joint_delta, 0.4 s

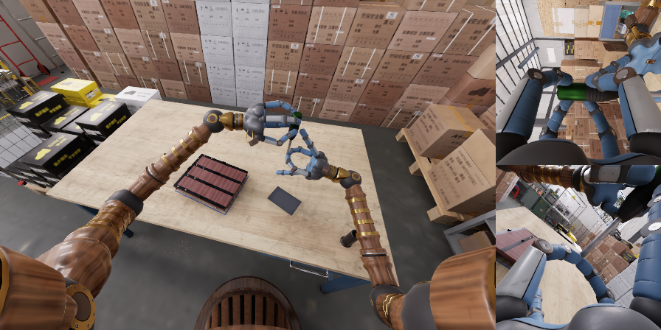R joints 88 24 -85 102 121 -66 10, 637 -165 274, 34 92 19, 94 -34 0, 0, tips 0 -8 163, 140 0 163, -1 7 162, -134 0 167. L joints 35 49 -70 106 112 -44 -5, 634 -165 441, -3 -100 0, -73 2 -68, 38, tips 0 30 176, 30 2 177, -1 -27 176, -28 -3 176. Torso joints 354. Base. Head 0 50. Camera 114 -1 834, 64 0 -77, 0 -100 0

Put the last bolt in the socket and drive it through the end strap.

R502500500502500500502500t500501500i500500500m500497497r500500500 L500500500500500500500485t497480489i470480481m519531479r528520482 B500500500 E499501
